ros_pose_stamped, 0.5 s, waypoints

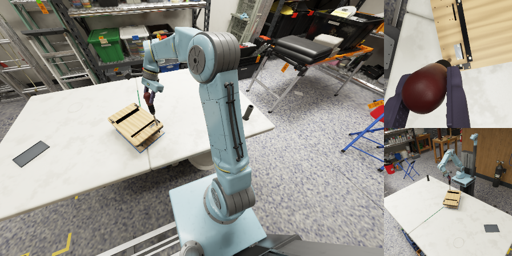R 546 196 303, -22 44 -87, 88 48 2, 34. Base. Camera 11 159 684, 59 -21 -78, -34 -94 0
pose: {position: {x: 0.5457, y: 0.1962, z: 0.3026}, orientation: {x: -0.490, y: -0.834, z: -0.137, w: 0.214}}
gripper: {position: 0.0344}
base: {forward: 0.0000, left: 0.0000, turn_left: 0.000}

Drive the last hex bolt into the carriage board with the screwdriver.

pose: {position: {x: 0.5463, y: 0.1868, z: 0.3164}, orientation: {x: -0.497, y: -0.828, z: -0.137, w: 0.220}}
gripper: {position: 0.0258}
base: {forward: -0.0001, left: 0.0002, turn_left: 0.000}
